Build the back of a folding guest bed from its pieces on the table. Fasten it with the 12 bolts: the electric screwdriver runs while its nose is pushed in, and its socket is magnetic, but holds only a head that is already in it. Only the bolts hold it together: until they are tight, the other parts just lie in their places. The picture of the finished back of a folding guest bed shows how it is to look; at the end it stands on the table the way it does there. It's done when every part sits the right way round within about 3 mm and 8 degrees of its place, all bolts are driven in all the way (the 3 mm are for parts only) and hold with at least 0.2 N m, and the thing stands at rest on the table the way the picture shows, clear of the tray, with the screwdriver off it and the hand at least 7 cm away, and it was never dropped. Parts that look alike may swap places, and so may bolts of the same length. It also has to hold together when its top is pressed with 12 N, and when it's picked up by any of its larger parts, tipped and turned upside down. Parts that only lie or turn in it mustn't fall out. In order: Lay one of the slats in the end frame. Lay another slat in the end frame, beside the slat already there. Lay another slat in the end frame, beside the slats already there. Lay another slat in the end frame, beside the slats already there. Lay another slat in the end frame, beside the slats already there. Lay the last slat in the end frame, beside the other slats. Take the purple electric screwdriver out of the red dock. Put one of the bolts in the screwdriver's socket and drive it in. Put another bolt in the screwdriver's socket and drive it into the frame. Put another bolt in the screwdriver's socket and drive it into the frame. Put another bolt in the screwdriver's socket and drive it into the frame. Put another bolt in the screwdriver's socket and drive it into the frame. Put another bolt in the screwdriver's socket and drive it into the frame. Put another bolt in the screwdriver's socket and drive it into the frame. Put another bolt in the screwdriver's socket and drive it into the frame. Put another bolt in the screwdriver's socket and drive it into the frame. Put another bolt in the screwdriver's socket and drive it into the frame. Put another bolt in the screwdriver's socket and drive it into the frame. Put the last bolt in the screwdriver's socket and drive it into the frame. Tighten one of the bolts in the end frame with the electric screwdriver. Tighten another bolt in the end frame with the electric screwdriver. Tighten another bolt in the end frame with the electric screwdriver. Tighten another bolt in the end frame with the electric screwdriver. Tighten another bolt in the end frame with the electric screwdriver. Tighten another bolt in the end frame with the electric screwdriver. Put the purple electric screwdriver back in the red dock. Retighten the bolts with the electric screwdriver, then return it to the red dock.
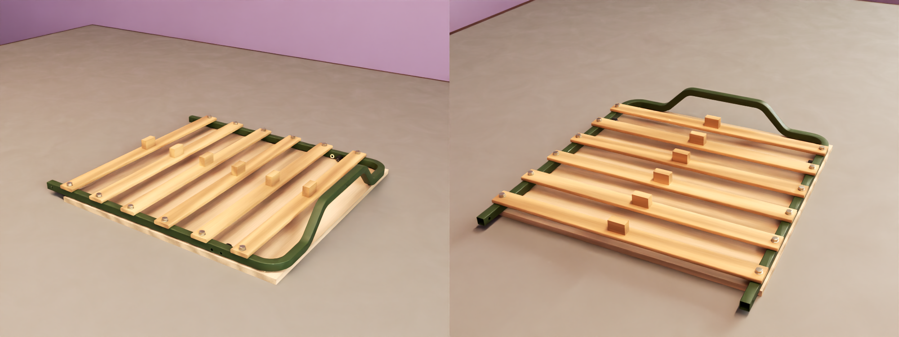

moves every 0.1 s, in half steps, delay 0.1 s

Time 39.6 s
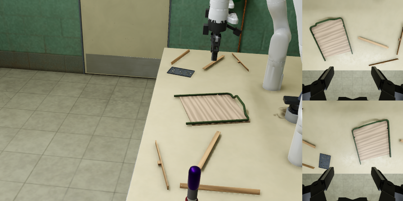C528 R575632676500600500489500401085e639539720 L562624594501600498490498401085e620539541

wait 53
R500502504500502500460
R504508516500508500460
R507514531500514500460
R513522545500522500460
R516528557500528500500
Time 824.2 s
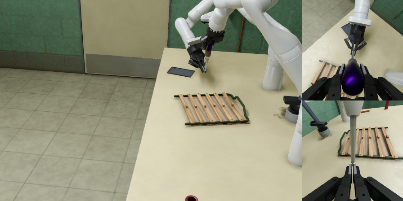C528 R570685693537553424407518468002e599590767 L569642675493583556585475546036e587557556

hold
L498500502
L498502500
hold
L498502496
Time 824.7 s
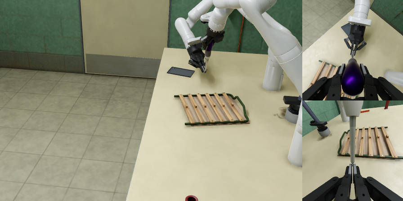C528 R570685693537553424407518468002e600590767 L569642676494583556585475546036e587558557

L500502498
L502502498
L504502502
L504500504
hold
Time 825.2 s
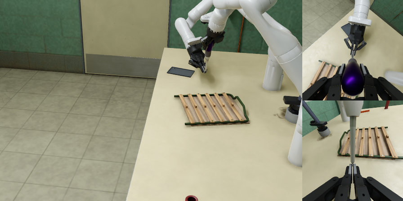C528 R570685693537553424407518468002e599590767 L569642675494582556585475546036e587557556

L500500504
hold
L496502502
hold
L498502500
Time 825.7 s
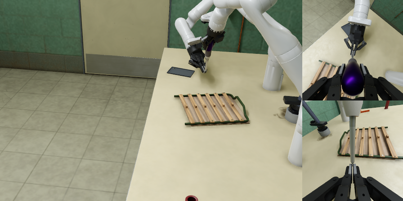C528 R570685693537553424407518468002e599590767 L569642676493583556585475547036e587557557

L500502498
hold
hold
hold
hold
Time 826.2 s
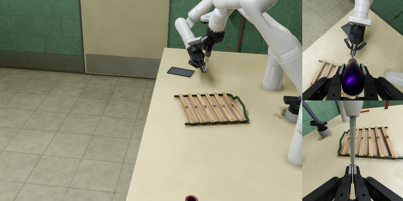C528 R570685693537553424407518468002e599590767 L569642675494583556585475546036e587557556

hold
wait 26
L500502502500490496500
L500500502499478492500
L500500502499470490500
L500500502499468488500
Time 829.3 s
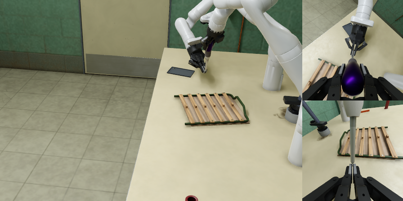C528 R570685693537553424407518468002e599590767 L569642675492583555580472553036e588556557

L500500502499468488500
L500500502499468488500
L500500502499468488500
L500500502499468488500
L500500502499468488500
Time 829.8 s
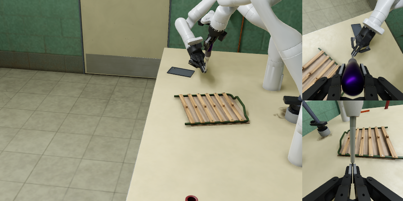C528 R570685693537553424407518468002e599590767 L568642675487585551558465574036e595553562

L502500502499468488500
L500500502499468488500
L502500502499468488500
L500500502499468488500
L500500502499468488500
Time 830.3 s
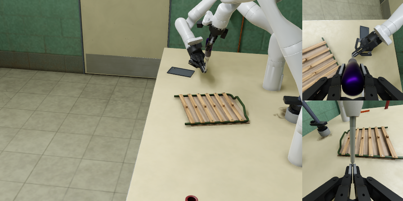C528 R570685693537553424407518468002e599590767 L568642675483587546532461586036e601551567

L500500502499468488500
L500500502499468488500e504504520
L500500502499470488500
L498500502499470488500
L500498500499478492500
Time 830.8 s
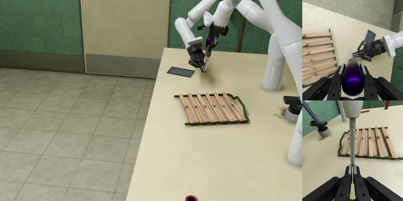C528 R570685693537553424407518468002e599590767 L569642675481590538498461592036e603551572

L500500500500490496500
hold
hold
hold
hold
